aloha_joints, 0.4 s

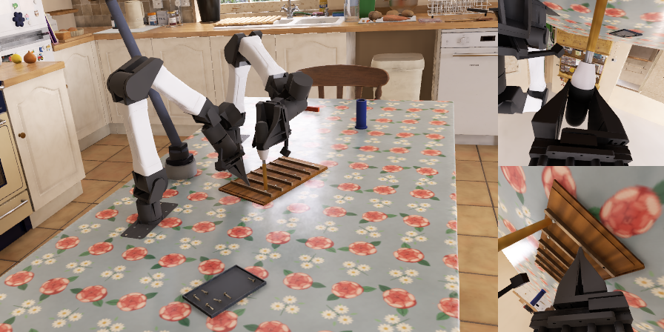R joints 64 -5 137 25 109 -53, 262 -85 792, 45 19 -87, -80 -36 -49, 0. L joints 40 22 101 -4 21 -28, 324 -120 921, -36 -92 -17, 93 -37 1, 36. Camera 767 -1321 1389, -34 86 -38, 94 34 -7
[0.699, 0.378, 1.761, -0.068, 0.363, -0.483, 0.48, 1.122, -0.085, 2.391, 0.439, 1.901, -0.933, 0.00]

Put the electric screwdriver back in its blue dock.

[0.699, 0.353, 1.716, -0.020, 0.363, -0.493, 0.45, 1.122, -0.085, 2.392, 0.439, 1.902, -0.933, 0.00]
